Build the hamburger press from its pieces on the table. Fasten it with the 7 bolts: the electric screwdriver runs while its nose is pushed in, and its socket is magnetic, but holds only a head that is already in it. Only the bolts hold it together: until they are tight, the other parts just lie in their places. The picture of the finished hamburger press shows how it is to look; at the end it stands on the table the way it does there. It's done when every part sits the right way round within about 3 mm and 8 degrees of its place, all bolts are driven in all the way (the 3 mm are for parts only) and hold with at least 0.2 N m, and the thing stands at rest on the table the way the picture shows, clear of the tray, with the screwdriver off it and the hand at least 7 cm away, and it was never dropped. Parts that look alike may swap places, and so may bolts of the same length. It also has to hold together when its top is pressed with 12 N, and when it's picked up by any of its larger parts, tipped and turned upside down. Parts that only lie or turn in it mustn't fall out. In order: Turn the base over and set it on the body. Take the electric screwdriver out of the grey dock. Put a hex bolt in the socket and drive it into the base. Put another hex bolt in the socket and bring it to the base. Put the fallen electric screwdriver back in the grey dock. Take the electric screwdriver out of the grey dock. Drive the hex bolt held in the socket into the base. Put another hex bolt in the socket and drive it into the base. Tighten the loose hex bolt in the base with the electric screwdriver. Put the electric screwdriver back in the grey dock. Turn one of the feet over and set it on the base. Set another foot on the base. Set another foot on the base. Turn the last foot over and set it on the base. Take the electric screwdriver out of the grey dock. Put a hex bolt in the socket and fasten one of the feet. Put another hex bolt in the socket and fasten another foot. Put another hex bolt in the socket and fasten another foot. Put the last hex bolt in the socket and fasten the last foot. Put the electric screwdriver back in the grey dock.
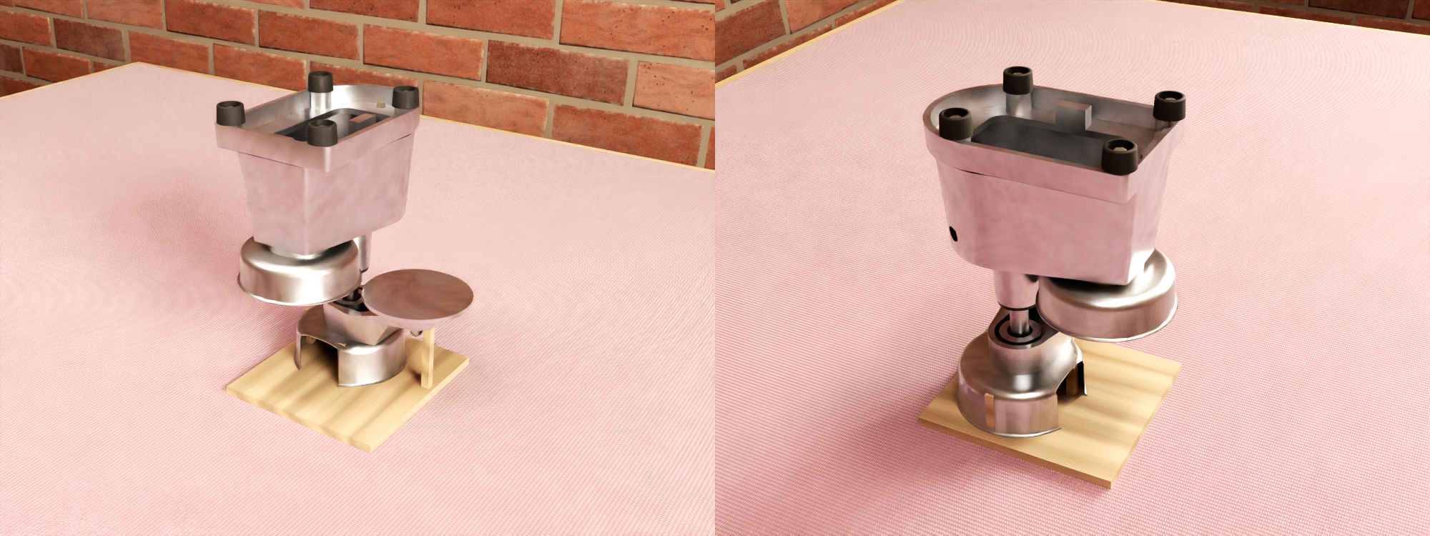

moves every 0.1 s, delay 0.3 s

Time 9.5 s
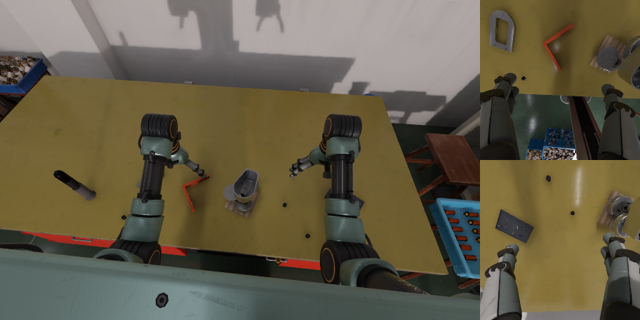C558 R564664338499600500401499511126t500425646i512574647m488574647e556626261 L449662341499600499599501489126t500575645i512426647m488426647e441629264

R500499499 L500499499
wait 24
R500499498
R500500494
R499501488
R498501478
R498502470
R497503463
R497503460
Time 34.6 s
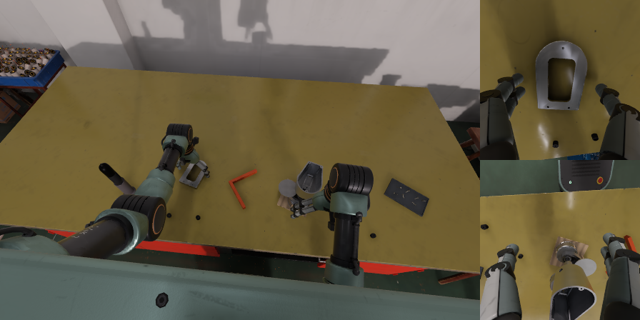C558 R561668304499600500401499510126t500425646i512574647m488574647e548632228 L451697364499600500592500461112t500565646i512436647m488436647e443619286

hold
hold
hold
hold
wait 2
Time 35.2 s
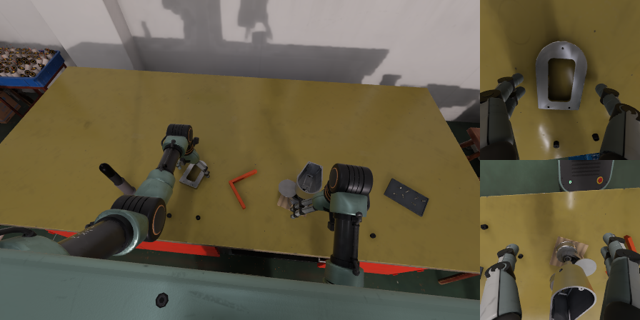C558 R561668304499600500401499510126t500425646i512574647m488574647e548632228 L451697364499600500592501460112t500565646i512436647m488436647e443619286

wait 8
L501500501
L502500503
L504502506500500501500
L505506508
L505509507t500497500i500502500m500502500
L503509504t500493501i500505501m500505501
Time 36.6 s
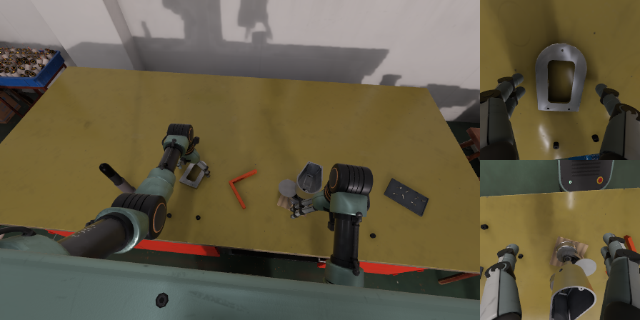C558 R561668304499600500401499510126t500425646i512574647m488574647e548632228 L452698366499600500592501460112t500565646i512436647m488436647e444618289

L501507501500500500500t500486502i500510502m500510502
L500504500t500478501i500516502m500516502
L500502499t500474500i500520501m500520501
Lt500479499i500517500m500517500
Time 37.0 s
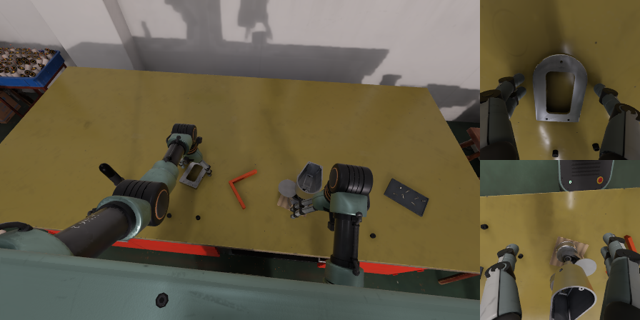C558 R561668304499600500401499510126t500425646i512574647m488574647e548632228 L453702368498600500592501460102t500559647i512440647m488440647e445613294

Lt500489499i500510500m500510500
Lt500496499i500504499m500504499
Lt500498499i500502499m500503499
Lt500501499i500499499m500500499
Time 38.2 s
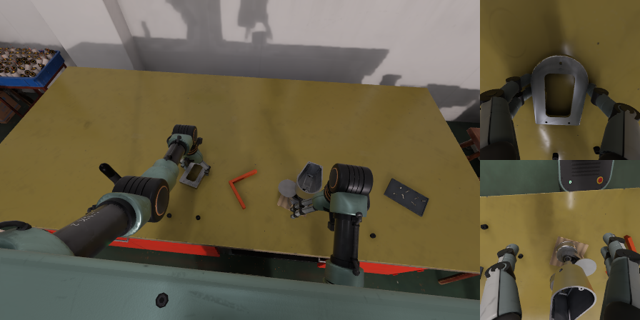C558 R561668304499600500401499510126t500425646i512574647m488574647e548632228 L453703368498600500592501460084t500550645i512449647m488449647e445612295

Lt500477498i500519499m500519499
hold
Lt500477498i500519499m500519499
Lt500477497
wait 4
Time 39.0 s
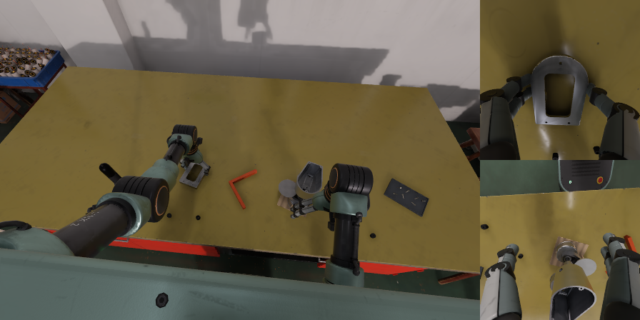C558 R561668304499600500401499510126t500425646i512574647m488574647e548632228 L453703368499600500592501460079t500547646i512452647m488452647e445612295

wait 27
Rt500503500i500497500m500497500 L500498499
R496501497499500502500t500505502i500497501m500497501 L500495499
R490504495498501505500t500511504i500492503m500492503 L500492498
R482508492497502510500t500519505i500486504m500486504 L501487497501500499500
R474511489495504514500t500520504i500484504m500484504 L503484494501501498500
R468513486492505518500t500519502i500485502m500485502 L506482489503504494500
R464513483490507521500t500515500i500487501m500487501 L510482482505507490500
R463512481489509522500t500512499i500490500m500490500 L515484474508510486500
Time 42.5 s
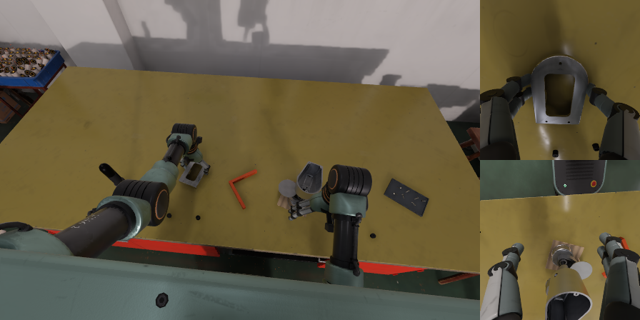C558 R554671301487599495402487514100t500443651i512560650m488560650e549632227 L453699367500600501591500459079t500547646i512452647m488452647e445616290

R465510480487510522500t500510498i500491499m500491499 L519486469510512483500
R468509481486511521500t500504497i500495498m500495498 L521488465512514480500
R471507482485512521500t500475495i500517495m500517495 L522488466512514479500
R474505485485513520500i500520496m500520496 L523488467512514479500
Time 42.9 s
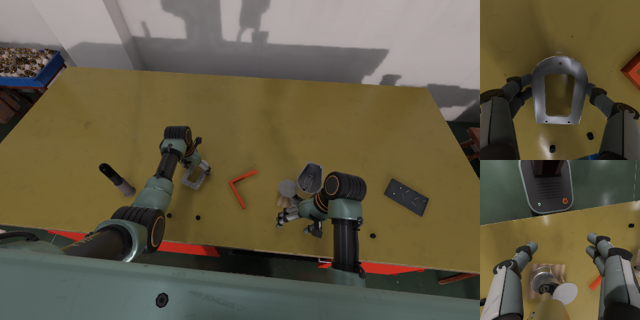C558 R540676294461591485410465526073t500458651i512548651m488548651e552632224 L458693360515598508586491450079t500547646i512452647m488452647e440626273

R476504488484514519500t500477497 L524488466512514478500
R480503491483514517500 L524489466512514479500
R483503493482515517500 L524490465512515479500
R486503496482515516500 L525490465513515479500
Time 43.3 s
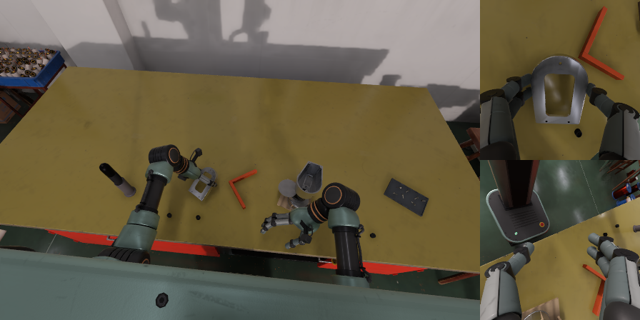C558 R527678288434571477429450549103t500440647i512560647m488560647e557632222 L468688346545587518569478431079t500547646i512452647m488452647e433631254

R489502499483515515500t500500499 L525489465512514478500
R492502502482515515500 L525489465512514478500
R495503504481515515500 L525489466512515478500
R499504506482515514500 L526489466512515479500
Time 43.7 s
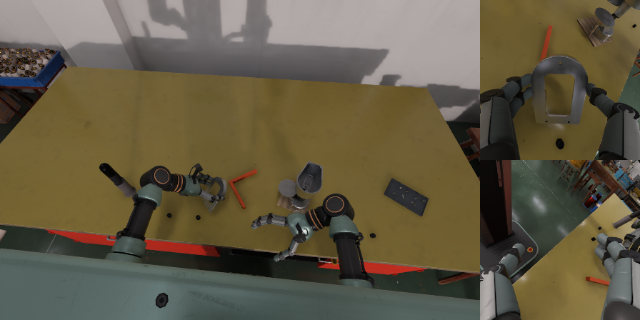C558 R519679286415547478454452575113t500434646i512564647m488564647e561632222 L479683332572566519546475415079t500547646i512452647m488452647e428631241

R502505509482515513500 L526489467512514479500
R505508512481515513500t500500501 L526490465512514479500
R506509514481515513500 L525490467512514479500
R507509514484514511500 L522490471511513481500
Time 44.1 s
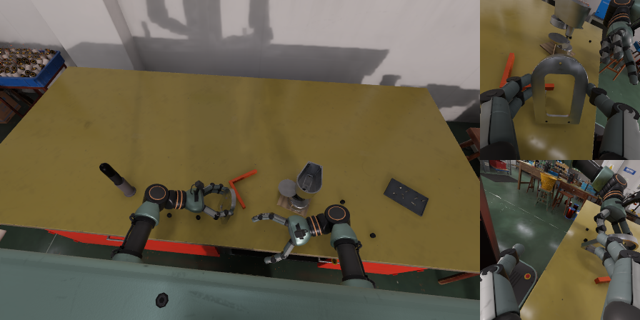C558 R517679288404524488481467593112t500435645i512564647m488564647e565632225 L489679318592538511520480404079t500547646i512452647m488452647e430631236

R508509513486512510500 L519491474510512483500
R506507509490508507500 L514493481507508488500
R504505506493506504500 L509495487505505492500
R502502502496503502500 L504497494
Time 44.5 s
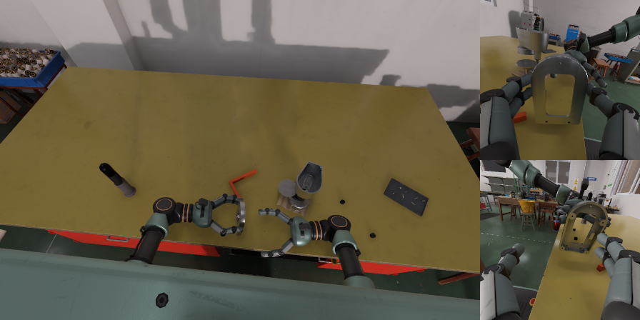C558 R519682295400505505504491599112t500435646i512564647m488564647e567632231 L498674305599510497498493400079t500547646i512452647m488452647e436632237

L501499497501502499500
hold
hold
hold
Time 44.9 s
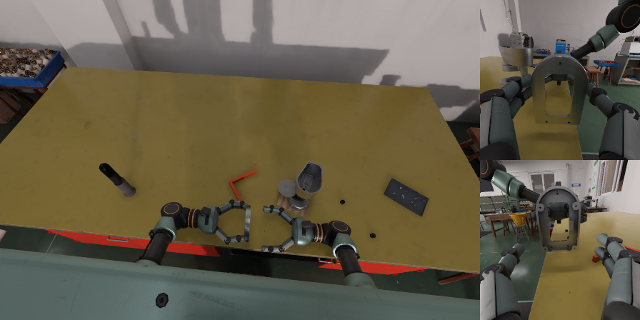C558 R521684297401499511511501599112t500435646i512564647m488564647e568632233 L502673300600500491491500400079t500547646i512452647m488452647e438632238

hold
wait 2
L499499499
hold
hold
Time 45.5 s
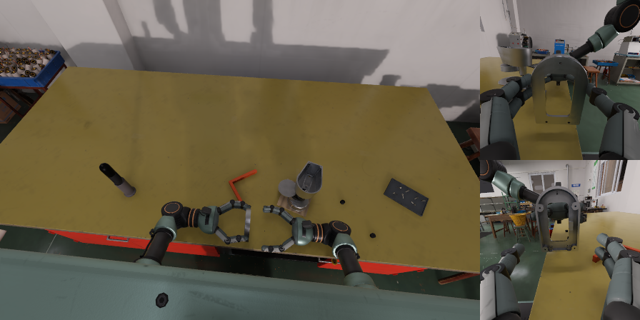C558 R521684297401499511511501599112t500435646i512564647m488564647e568632233 L502673300600501490490500400079t500547646i512452647m488452647e438632239

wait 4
R499499499 L500499499
R496499499
R491499500
R484499500500500499500
R479499499
R478498499
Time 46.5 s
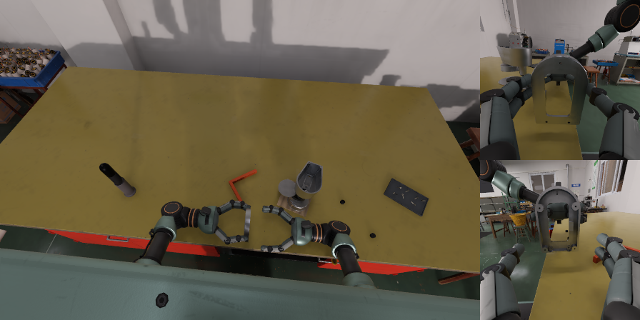C558 R519684298401499511511501599112t500435646i512564647m488564647e567632233 L502673300600501490490500400079t500547646i512452647m488452647e438632239

R480498500499501499500t500501500i500499500m500499500
R484499500t500504501i500497501m500497501
R487500500t500509501i500493501m500493501
R492500500t500517502i500487502m500487502
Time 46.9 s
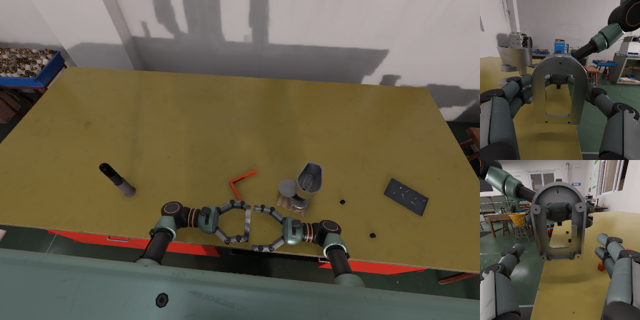C558 R511684298401501512512501599112t500435646i512564647m488564647e561632231 L502673300600500490490500400079t500547646i512452647m488452647e438632239

R496499500t500525501i500480502m500480502
R499499500t500524500i500481501m500481501
Rt500513499i500489500m500489500
Rt500518498i500486499m500486499
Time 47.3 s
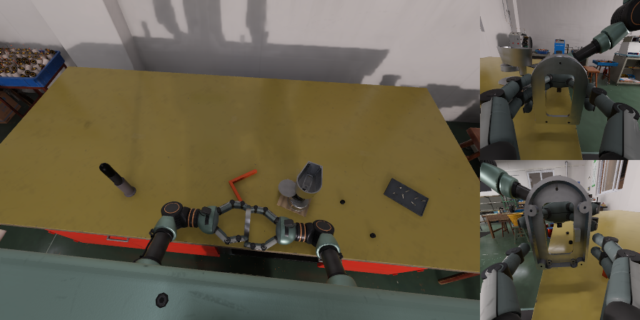C558 R507684298401501512512501599085t500450648i512552648m488552648e559632231 L502673300600500490490500400079t500547646i512452647m488452647e438632239

Rt500515498i500489499m500489499
Rt500515498i500489499m500488499
Rt500509499i500493499m500493499
Rt500505499i500496499m500496499
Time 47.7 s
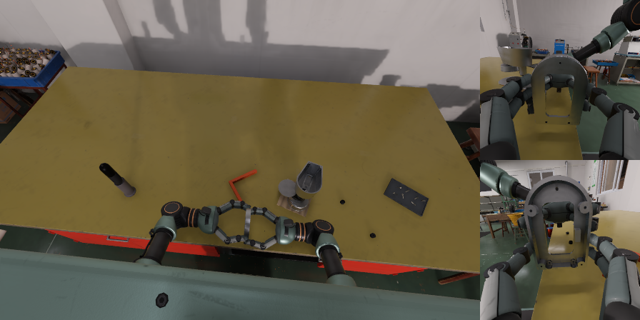C558 R507684298401501512512501599080t500452647i512549648m488549648e559632231 L502673300599501490490500401079t500547646i512452647m488452647e438632239

Rt500502499i500499499m500499499
hold
Rt500511500i500493500m500493500
Rt500520499i500487500m500486500
Rt500521499i500485500m500485500
Rt500524497i500481499m500481499
hold
Rt500524497
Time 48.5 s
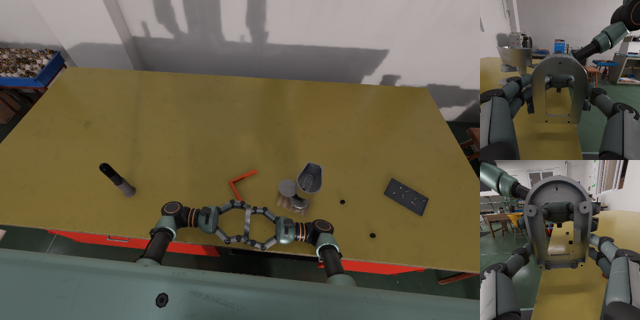C558 R507684298401501512512501599080t500452646i512548647m488549647e559632231 L502673300599500490490500401080t500548645i512451647m488451647e438632239

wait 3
Lt500476497i500520499m500520499
Lt500474496i500521498m500521498
Lt500476497i500519499m500519499
Lt500489499i500509500m500509500
Lt500501500i500499500m500499500
L498499499t500502500i500498500m500498500
L496499499t500499500i500501500m500501500
L491499500t500501500i500499500m500499500
L485500500t500503500i500497500m500497500
L478500501t500515500i500487500m500487500
L473499502t500514500i500489500m500489500
L473499502t500510500
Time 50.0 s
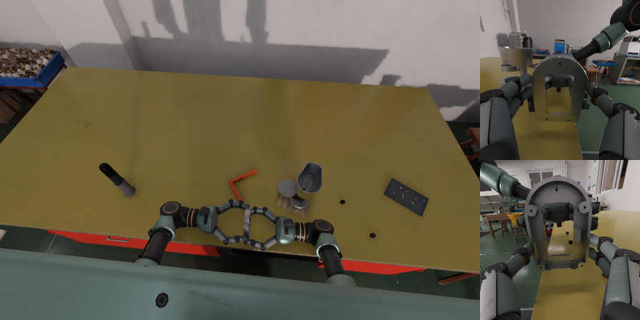C558 R507684298401501512512501599080t500452646i512548647m488549647e559632231 L499673300599501490490500401083t500549645i512449647m488449647e436632239

L476500501
L482499501
L489498500
R500499499 L494499500
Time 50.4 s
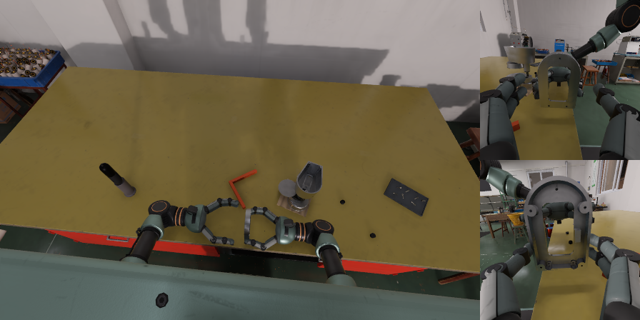C558 R507684298401501512512501599080t500452646i512548647m488549647e559632231 L489673301600501490490500400107t500563646i512439647m488438647e428631240

hold
hold
L500499499
hold
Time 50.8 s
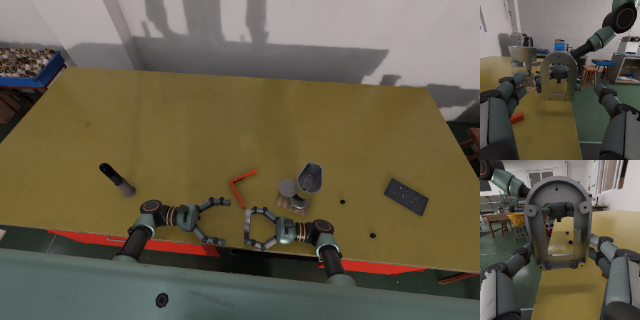C558 R507684298401501512512501599080t500452646i512548647m488549647e559632231 L484673302600500490490500400108t500563646i512438647m488438647e426631241

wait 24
B500503500
B500511500
B500523500
B500535500
B500545499
B501554499
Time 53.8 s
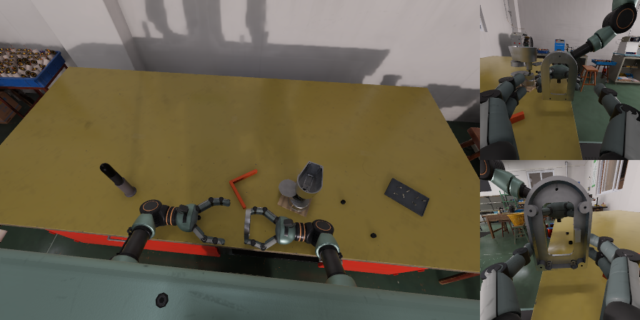C558 R506684299401501512512501599080t500452646i512548647m488549647e557632232 L483673302600501490490500400108t500563646i512438647m488438647e424631241

B501560499
B501567500
B500569500
B500571499
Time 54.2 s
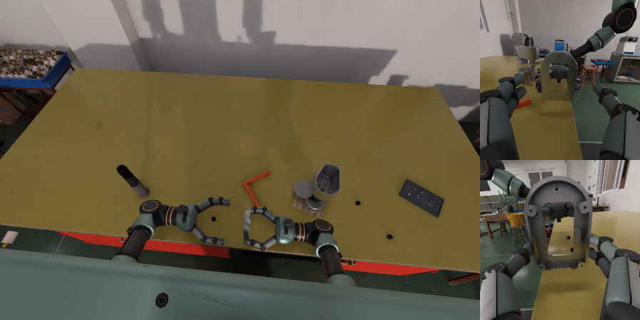C558 R506684299401501512512501599080t500452646i512548647m488549647e555632232 L484673302600501490490500400108t500563646i512438647m488438647e422631241

B500568499
B501567499
B501562500
B500554500
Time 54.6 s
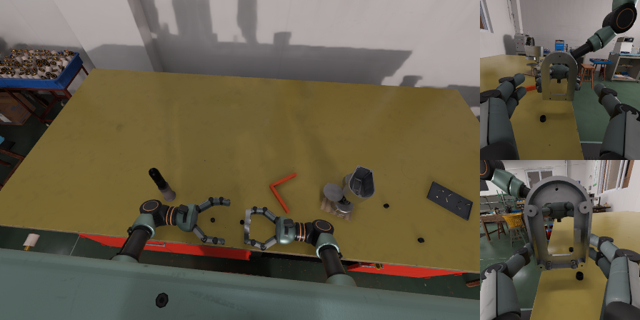C558 R507684298401501512512501599080t500452646i512548647m488549647e556632232 L485673302600500490490500400108t500563646i512438647m488438647e423631241

B500546500
B500536499
B500526499
B500514500
